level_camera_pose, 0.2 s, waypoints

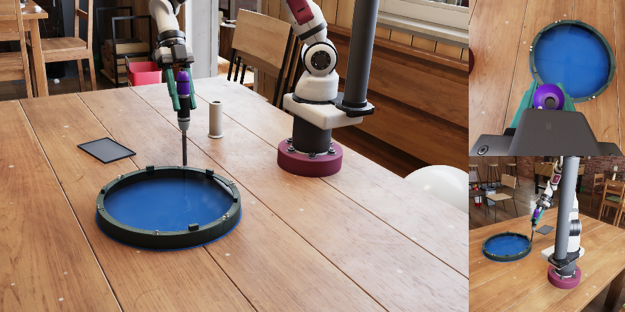R -106 398 1174, 24 84 -49, -87 -5 -50, 30. Camera 585, 1 41 91, 100 -3 0
R474600543524584451413495450030

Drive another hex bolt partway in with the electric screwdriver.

R474600542523586453413496450000
